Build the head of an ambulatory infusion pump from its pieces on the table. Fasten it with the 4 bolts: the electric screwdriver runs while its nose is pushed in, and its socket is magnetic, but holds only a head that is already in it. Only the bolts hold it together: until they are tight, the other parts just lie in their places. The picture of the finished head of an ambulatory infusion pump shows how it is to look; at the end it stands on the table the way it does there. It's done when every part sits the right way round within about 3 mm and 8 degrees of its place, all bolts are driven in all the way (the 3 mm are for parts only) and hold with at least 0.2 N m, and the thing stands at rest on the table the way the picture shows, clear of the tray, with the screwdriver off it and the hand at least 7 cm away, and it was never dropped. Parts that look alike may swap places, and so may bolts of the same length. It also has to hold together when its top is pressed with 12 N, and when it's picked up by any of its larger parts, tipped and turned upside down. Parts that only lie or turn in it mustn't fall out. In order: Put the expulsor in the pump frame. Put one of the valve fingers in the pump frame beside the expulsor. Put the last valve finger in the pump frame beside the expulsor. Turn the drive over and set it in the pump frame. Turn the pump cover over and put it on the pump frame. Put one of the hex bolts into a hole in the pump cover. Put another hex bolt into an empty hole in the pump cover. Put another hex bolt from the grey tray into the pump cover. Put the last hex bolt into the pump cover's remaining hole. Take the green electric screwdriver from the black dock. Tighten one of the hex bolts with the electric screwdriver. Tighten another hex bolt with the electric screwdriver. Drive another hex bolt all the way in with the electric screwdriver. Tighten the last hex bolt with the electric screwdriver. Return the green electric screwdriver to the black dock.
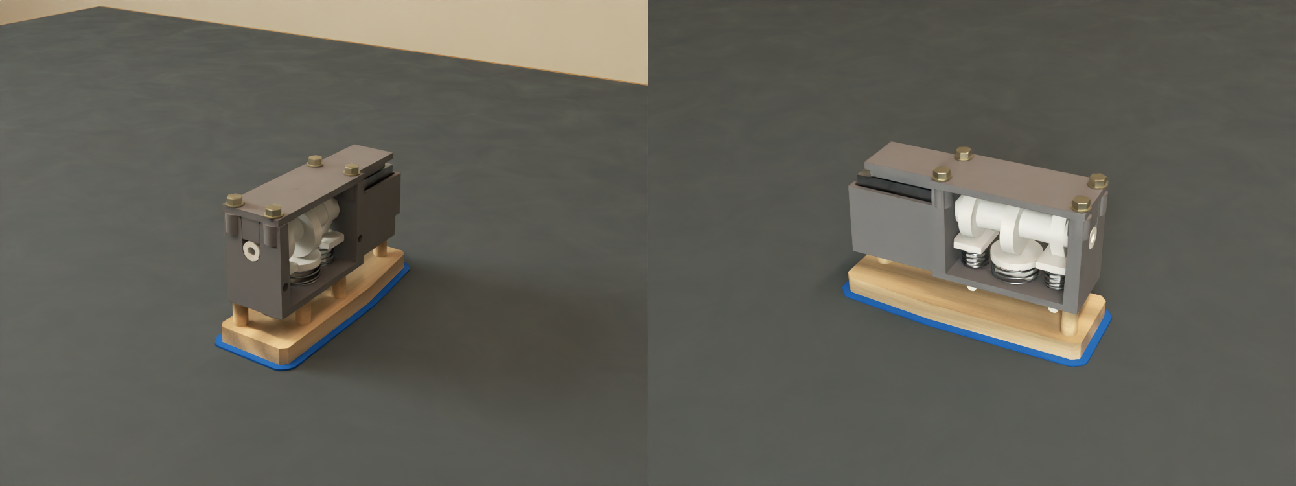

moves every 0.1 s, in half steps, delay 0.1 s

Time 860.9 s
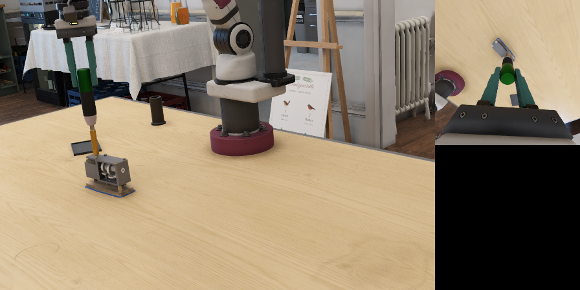C517 R421562583499600500400499495030

R500504500
R500506500
R500506500
R500506500
R500508500
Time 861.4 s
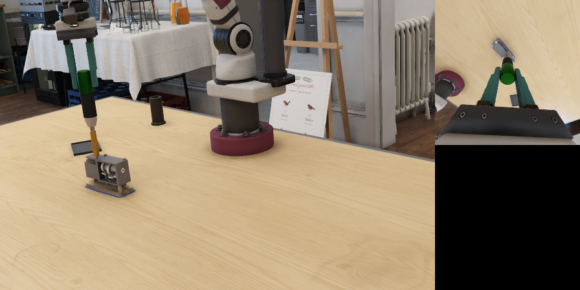C517 R421562583499600500400499495030

hold
R501508501
hold
R500506500
R500508500
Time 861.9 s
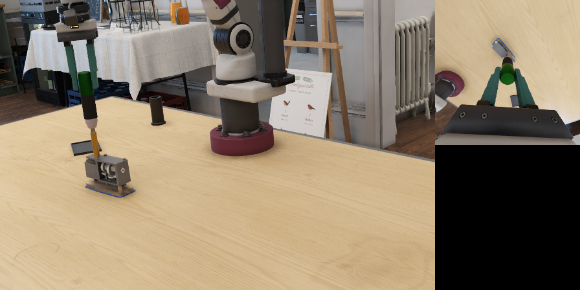C517 R421563583499600500400499495030

hold
R500508500
hold
hold
hold
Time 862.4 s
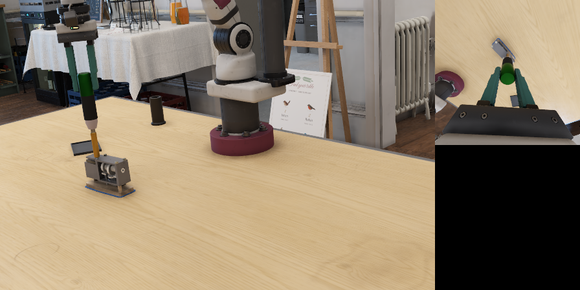C517 R422564583499600500400499495030

R500508500
hold
hold
hold
R500508500
